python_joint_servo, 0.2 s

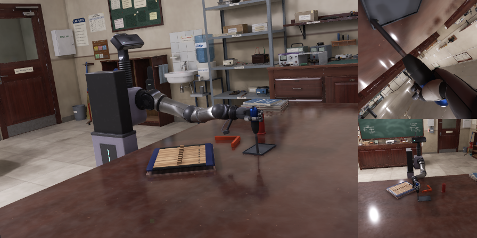R joints 9 71 -50 48 20 43 28, -84 -886 164, -51 -86 -9, 86 -51 -1, 0, tips 12 50 97, 17 40 99, 4 30 99, -9 38 95. Torso joints 605. Base. Camera -1496 -1586 526, 76 61 -20, 60 -79 -11
arm.servo_j([0.153, 1.237, -0.865, 0.846, 0.341, 0.751, 0.492])
arm.gripper.move(0.000)
arm.move_thumb(0.012, 0.050, 0.097)
arm.move_index(0.017, 0.040, 0.099)
arm.move_middle(0.004, 0.030, 0.099)
arm.move_ring(-0.009, 0.038, 0.095)
torso.move(0.605)
base.move(0.000, 0.000, 0.000)

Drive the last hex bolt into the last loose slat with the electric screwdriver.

arm.servo_j([0.164, 1.233, -0.890, 0.855, 0.335, 0.753, 0.515])
arm.move_thumb(0.021, 0.061, 0.092)
arm.move_index(0.017, 0.037, 0.099)
arm.move_middle(0.004, 0.028, 0.098)
